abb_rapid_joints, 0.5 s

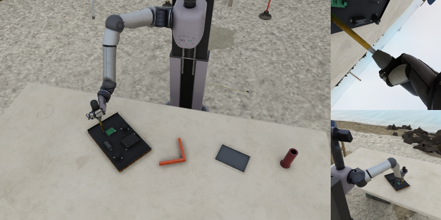R joints 114 35 1 87 -33 55 -83, 635 -375 181, 75 -63 -20, 65 76 2, 0, tips 13 34 101, 17 38 104, 4 34 101, -11 39 102. Torso joints 802. Base. Camera 1311 155 1125, -64 -15 -76, -21 98 -1
MoveAbsJ [113.6,34.9,1.1,87.5,-32.6,55.2,-83.1], vmax, fine, tool0;
g_MoveTo 0.0;
Set_thumb [12.7,34.1,100.7];
Set_index [17.4,38.5,103.8];
Set_middle [3.9,33.8,101.2];
Set_ring [-10.8,38.6,102.5];
Set_torso [801.7];
Set_base [0.0,0.0,0.0];

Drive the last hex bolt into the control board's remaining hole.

MoveAbsJ [114.1,34.4,1.1,89.1,-31.5,55.8,-84.1], vmax, fine, tool0;
Set_thumb [16.7,51.6,93.1];
Set_index [14.4,12.3,85.7];
Set_middle [3.9,30.1,99.0];
Set_base [0.0,-0.1,0.0];
